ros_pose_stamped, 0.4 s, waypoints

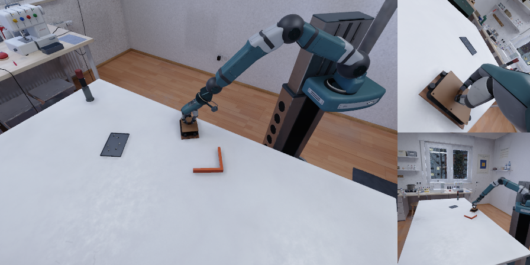R -72 -675 52, -8 1 -100, -11 -99 0, 4, tips 15 34 125, 15 61 125, 7 45 63. Base. Camera 709 -831 780, -68 18 -71, 24 97 2
pose: {position: {x: -0.0723, y: -0.6750, z: 0.0523}, orientation: {x: -0.998, y: 0.054, z: 0.038, w: 0.001}}
gripper: {position: 0.0038}
thumb: {thumb_x: 0.0154, thumb_y: 0.0341, thumb_z: 0.1245}
index: {index_x: 0.0154, index_y: 0.0612, index_z: 0.1251}
middle: {middle_x: 0.0069, middle_y: 0.0446, middle_z: 0.0630}
base: {forward: 0.0000, left: 0.0000, turn_left: 0.000}

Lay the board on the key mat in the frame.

pose: {position: {x: -0.0723, y: -0.6759, z: 0.0470}, orientation: {x: -0.998, y: 0.056, z: 0.039, w: 0.002}}
gripper: {position: 0.0000}
thumb: {thumb_x: 0.0161, thumb_y: 0.0474, thumb_z: 0.1204}
index: {index_x: 0.0173, index_y: 0.0484, index_z: 0.1213}
middle: {middle_x: 0.0069, middle_y: 0.0446, middle_z: 0.0629}
base: {forward: 0.0001, left: 0.0000, turn_left: -0.001}
